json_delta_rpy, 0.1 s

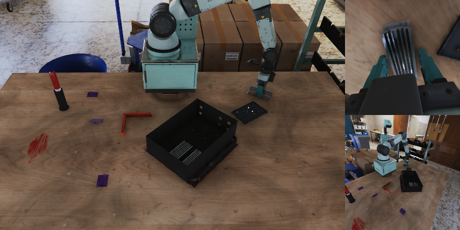R 47 459 27, 0 0 -100, 87 -50 0, 62. Camera 1176 1 897, -74 1 -67, 1 100 0

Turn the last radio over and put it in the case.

{"arm": {"grip": 0.23}}
